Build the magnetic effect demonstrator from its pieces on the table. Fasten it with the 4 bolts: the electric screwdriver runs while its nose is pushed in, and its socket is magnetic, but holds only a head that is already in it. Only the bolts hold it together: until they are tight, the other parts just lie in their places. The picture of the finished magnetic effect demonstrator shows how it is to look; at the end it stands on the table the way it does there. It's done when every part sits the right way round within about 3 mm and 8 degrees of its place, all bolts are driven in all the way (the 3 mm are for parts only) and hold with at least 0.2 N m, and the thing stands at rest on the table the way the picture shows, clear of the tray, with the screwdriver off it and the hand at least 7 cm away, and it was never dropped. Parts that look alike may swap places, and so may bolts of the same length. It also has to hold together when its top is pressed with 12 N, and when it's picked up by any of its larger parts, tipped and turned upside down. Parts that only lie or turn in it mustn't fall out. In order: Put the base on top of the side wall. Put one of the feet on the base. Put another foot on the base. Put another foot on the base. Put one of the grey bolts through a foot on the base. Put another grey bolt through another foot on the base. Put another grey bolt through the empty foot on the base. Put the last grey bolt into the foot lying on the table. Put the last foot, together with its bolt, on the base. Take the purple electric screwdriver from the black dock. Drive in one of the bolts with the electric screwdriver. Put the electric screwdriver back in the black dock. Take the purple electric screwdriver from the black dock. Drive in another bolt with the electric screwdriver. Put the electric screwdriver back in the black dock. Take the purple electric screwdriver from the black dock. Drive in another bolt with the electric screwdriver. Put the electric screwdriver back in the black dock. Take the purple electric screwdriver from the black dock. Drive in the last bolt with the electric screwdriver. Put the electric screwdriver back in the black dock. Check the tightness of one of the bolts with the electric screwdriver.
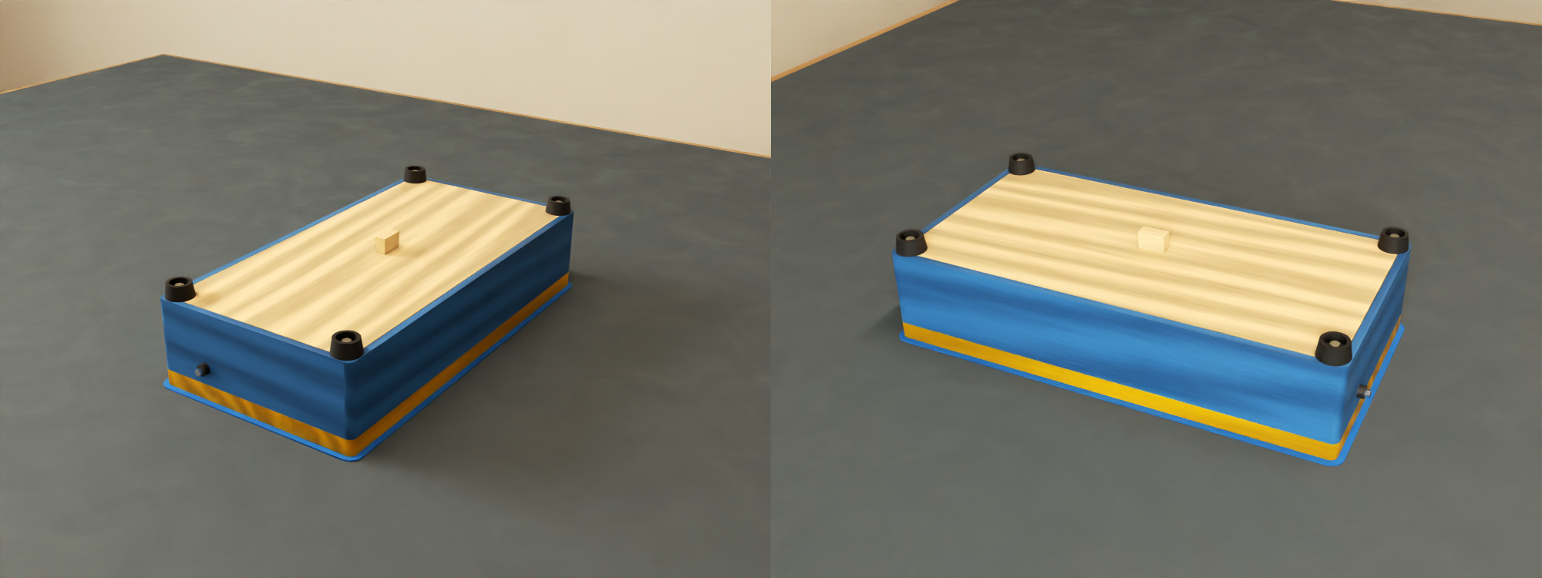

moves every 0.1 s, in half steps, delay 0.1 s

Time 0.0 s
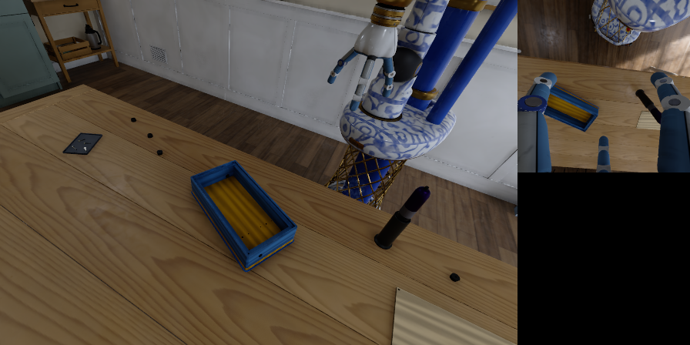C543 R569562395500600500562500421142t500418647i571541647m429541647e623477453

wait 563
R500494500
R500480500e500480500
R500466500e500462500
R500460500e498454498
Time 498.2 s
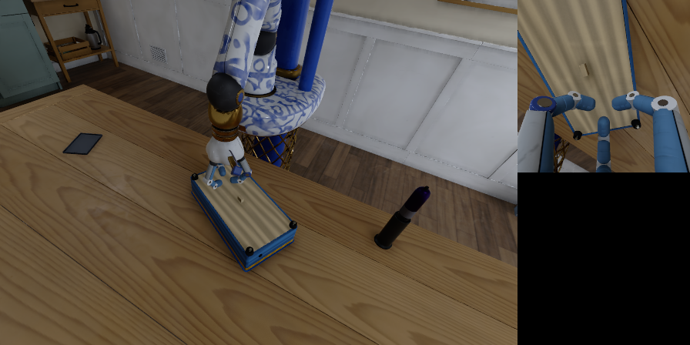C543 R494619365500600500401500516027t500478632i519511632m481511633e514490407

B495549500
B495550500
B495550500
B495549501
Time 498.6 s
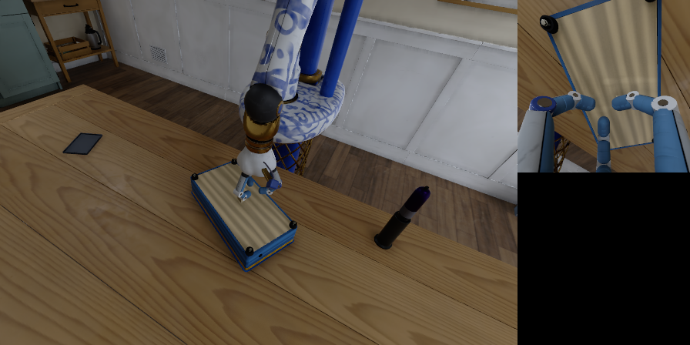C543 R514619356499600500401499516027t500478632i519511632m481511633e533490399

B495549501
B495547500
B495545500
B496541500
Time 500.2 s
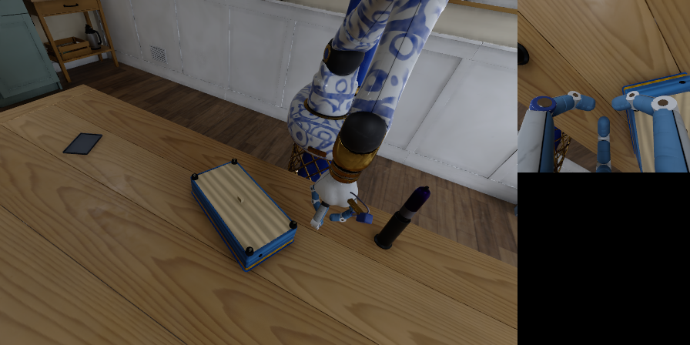C543 R552619340499600500401499516027t500478632i519511632m481511633e571490383

hold
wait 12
Rt500499500i501501500m499500500
R504490500500498500500t500494500i506503500m495503500
R508476501500496500500t500489502i510506502m490506502
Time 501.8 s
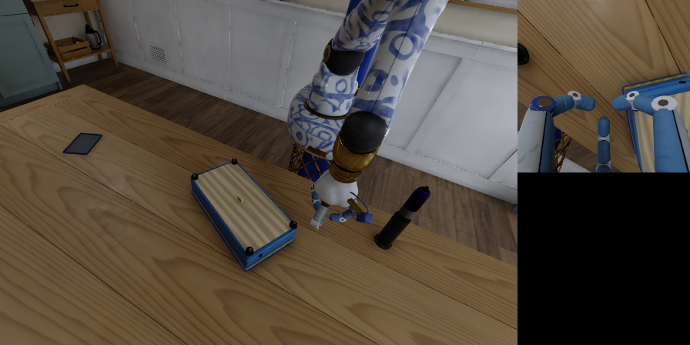C543 R552618340500600500401499515030t500477632i520511632m480511633e572489384

R516452502500490500500t500486506i513508507m487508507
R522428504500486500500t500490506
R528414505500484500500
R532410501502482500500t500497502
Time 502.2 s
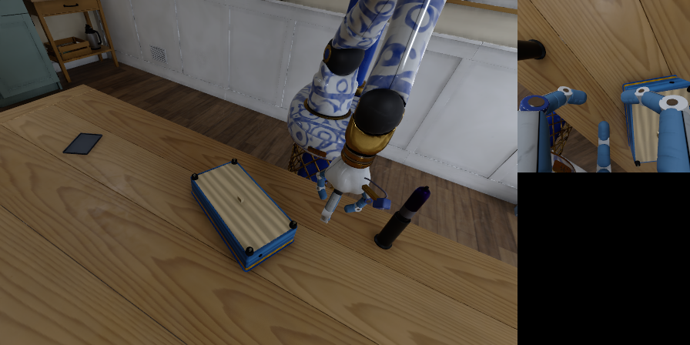C543 R556604341499600499400499506058t500464638i532519639m468519639e574482394

R536410498502480500500t500499501
R542414498502480500500t500498501
R554428502502482500500t500501500
R568448503502482500500t500501499
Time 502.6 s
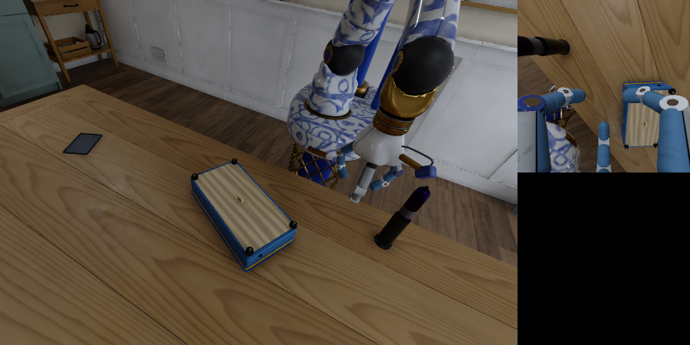C543 R566587340499600500400499492060t500462640i533519639m467519640e575476406

R584468501500480500500t500499500
R596486502500480498500t500499500
R598494504502482498500t500499501
R596498504502482500500
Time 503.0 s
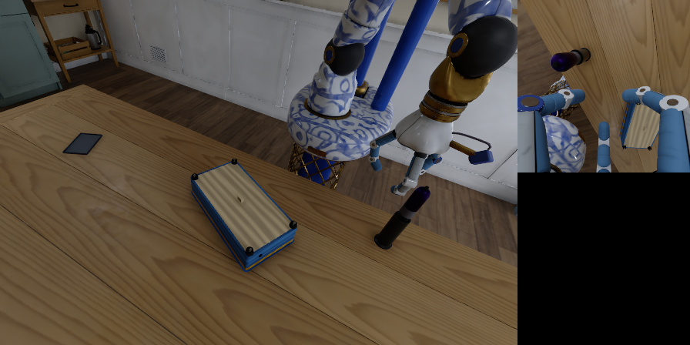C543 R585582341499600500402499478060t500462639i533519639m467519640e579475409

R588500503500484500500
R572500503500486498500
R550500503500490498500
R534500504500494498500
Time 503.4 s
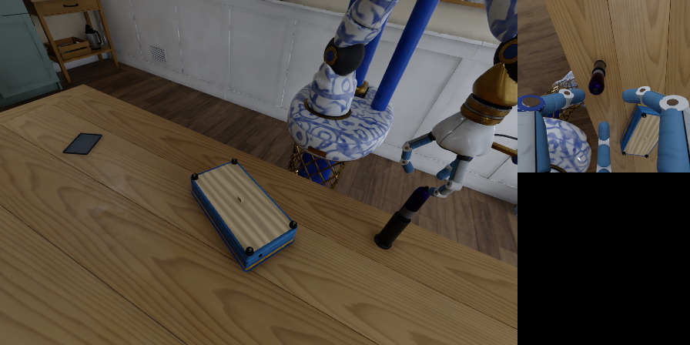C543 R600582341499600500405499468060t500462640i533519639m467519640e584476408

R520498502
hold
hold
hold
hold
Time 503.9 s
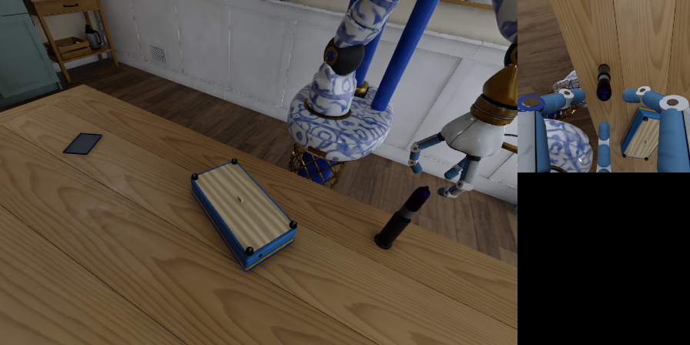C543 R603582341500600500406500467060t500462640i533519639m467519640e584476408

hold
Rt500495503i505502503m495502503
Rt500481508i516509508m484509508
Rt500469508i527515508m472516508
Rt500463504i532518505m472516505
Ri521513501m476514500
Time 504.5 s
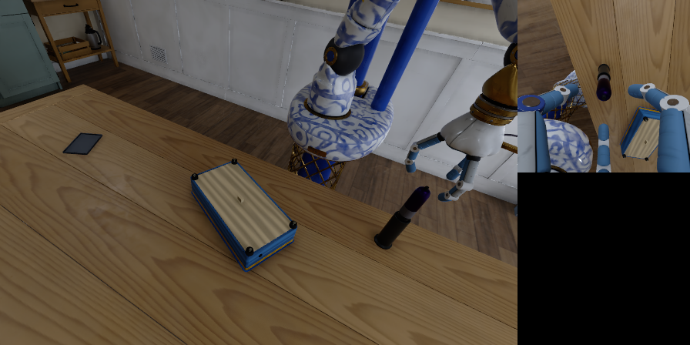C543 R603582341500600500405500467105t500439648i552530648m448530648e584476408

Rt500486498i514508498m486508498
Rt500494498
Rt500497499
hold
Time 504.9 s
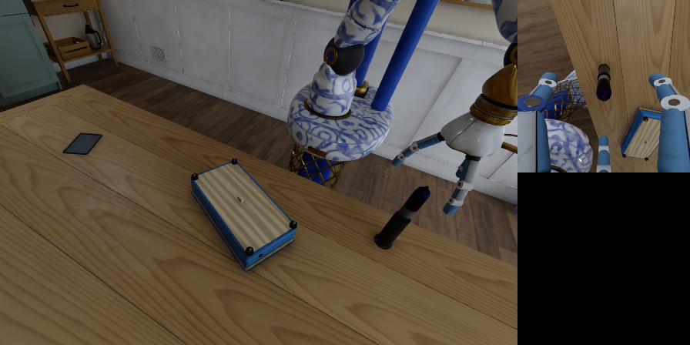C543 R603582341500600500405500467142t500418647i570540647m430540647e584476408

Rt500501500
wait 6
R500502500t500503500i498499500m502499500
R500512504t500508500i493496500m507496500
R497526506t500512500i489494500m510494500
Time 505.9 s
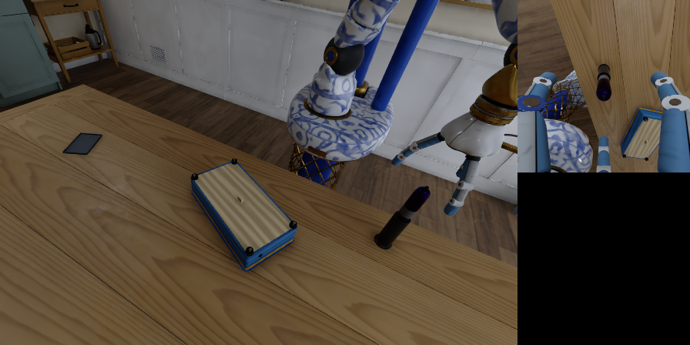C543 R603583341500600500405500467142t500420647i570540647m430540647e585476407

R497546508t500511500i490494500m510494500
R499562508t500508500i490495500m510495500
R497572506t500506500i490495500m510495500
R496576504t500505500i490494500m510494500
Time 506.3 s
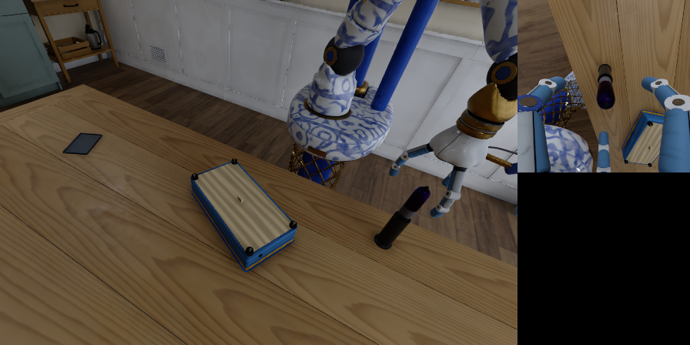C543 R603593343499600501405500467117t500433647i557533647m443533647e587479402

R498568502t500505500i490494500m510494500
R500554500t500506500i490494500m510494500
R502540500t500508500i490494500m510494500
R502528500t500509500i490494500m510494500
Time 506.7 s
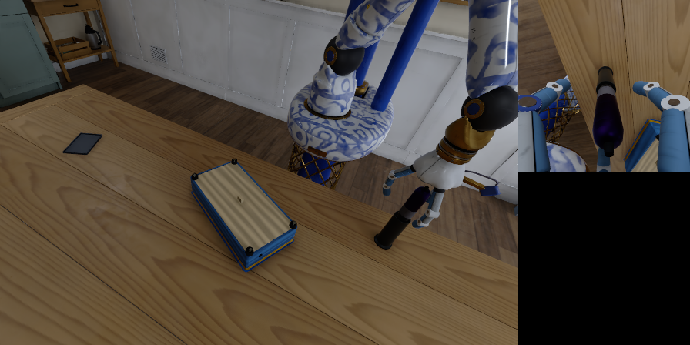C543 R602607343499600501405500467094t500440647i545526647m455526647e590484395

R502518500t500509500i496498500m504498500
R500514500t500509500i496497500m504497500
R500514502t500508500i497498500m503498500
R500512502t500500499i499499500m501499500
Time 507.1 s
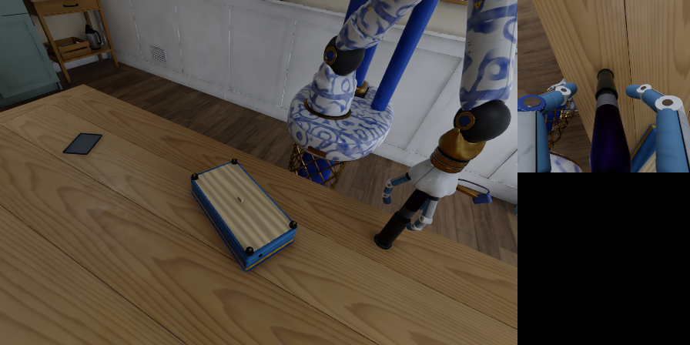C543 R603611343500600500406500467076t500451647i539522647m461522647e591486393

R500508500t500505499i491495498m509495498
Rt500512498i483490495m517490495
Rt500519497i477487493m523487493
Rt500502501i505503501m495503501
